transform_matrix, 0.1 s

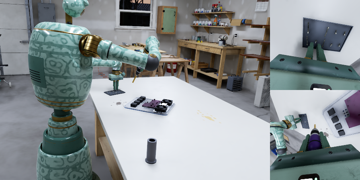R 505 -205 250, 4 50 -87, -7 -87 -50, 32. L 557 91 28, 0 0 -100, -97 25 0, 12. Base. Camera -716 -1223 557, 72 63 -28, 66 -75 4
right matrix: 0.997 -0.066 0.038 0.505 -0.076 -0.865 0.496 -0.205 0.000 -0.497 -0.868 0.250; gripper: 0.032
left matrix: -0.252 -0.968 -0.004 0.557 -0.968 0.252 -0.003 0.091 0.004 0.003 -1.000 0.028; gripper: 0.012
base: 0.000 0.000 0.000

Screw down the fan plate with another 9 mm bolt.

right matrix: 0.997 -0.065 0.038 0.504 -0.075 -0.864 0.497 -0.205 0.000 -0.499 -0.867 0.251; gripper: 0.000
left matrix: -0.253 -0.968 -0.003 0.556 -0.968 0.253 -0.004 0.091 0.005 0.002 -1.000 0.019
